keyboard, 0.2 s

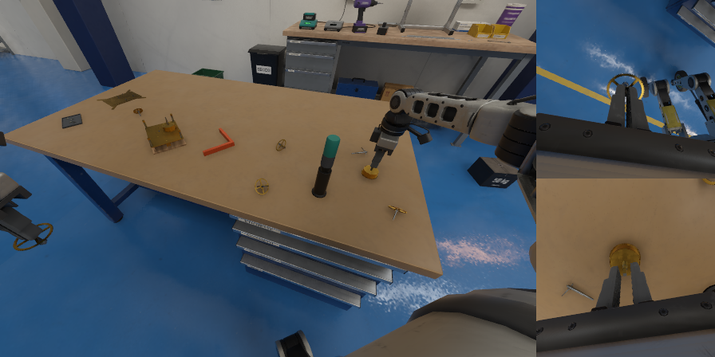R 360 437 515, -1 100 1, -50 0 -87, 16. L -410 305 177, 1 100 0, 100 -1 -6, 4. Base. Head -20 45. Camera 500, 0 71 71, 100 0 0

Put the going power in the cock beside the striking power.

R> f2 L> x4
